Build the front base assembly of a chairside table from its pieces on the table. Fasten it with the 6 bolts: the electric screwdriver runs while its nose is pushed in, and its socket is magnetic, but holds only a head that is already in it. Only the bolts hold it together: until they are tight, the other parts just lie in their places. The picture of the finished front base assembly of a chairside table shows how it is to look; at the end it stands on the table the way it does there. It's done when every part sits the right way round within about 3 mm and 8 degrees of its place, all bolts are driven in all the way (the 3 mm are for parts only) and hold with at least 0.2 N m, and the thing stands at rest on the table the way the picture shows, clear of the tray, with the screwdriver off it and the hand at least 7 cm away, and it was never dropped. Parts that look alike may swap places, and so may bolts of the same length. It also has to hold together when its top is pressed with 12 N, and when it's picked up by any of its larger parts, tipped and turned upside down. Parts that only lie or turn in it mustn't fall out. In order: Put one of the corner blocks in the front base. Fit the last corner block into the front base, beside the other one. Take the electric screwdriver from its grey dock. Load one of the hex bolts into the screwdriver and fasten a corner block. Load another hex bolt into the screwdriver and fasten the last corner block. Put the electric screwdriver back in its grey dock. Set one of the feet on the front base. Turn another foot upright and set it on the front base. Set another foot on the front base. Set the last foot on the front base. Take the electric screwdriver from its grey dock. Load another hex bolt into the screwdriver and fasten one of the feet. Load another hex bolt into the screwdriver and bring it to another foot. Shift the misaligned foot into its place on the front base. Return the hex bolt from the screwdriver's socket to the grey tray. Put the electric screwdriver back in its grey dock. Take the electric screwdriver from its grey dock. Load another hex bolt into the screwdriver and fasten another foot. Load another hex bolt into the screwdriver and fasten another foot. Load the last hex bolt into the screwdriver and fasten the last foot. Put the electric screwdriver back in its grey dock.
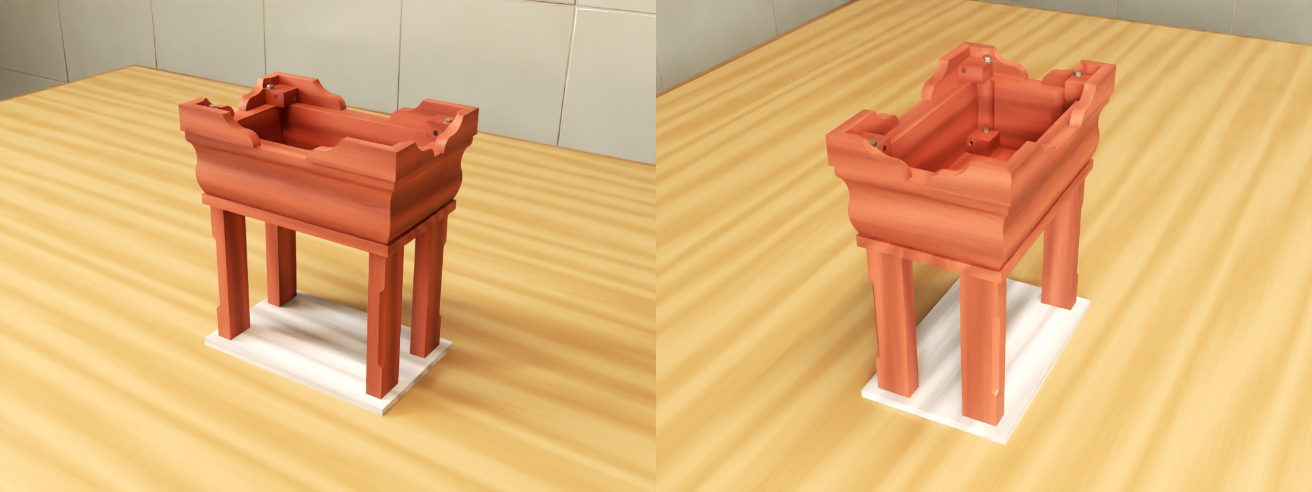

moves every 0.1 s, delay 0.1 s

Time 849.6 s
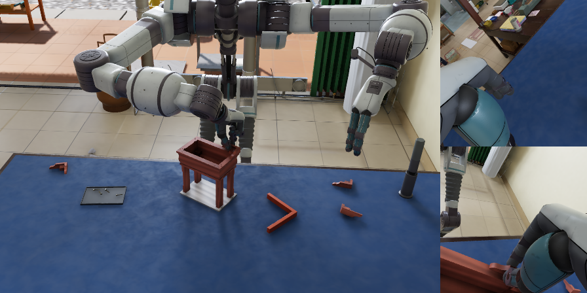C533 R507707570506600505569493572000t522545653i525567655m508556579e393654601 L595667519500600501550499587119t522513652i530375655m506370655e663623640

R500502500
R501503499
R501503499
R500500500
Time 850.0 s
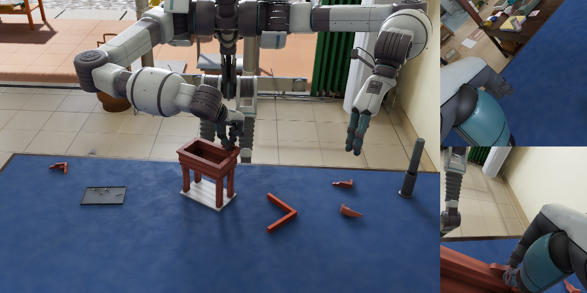C533 R507707570506600505569493572000t522545653i525567655m508556579e393655601 L595667519500600501550499587119t522513652i530375655m506370655e663623640

hold
hold
hold
Rt501512496
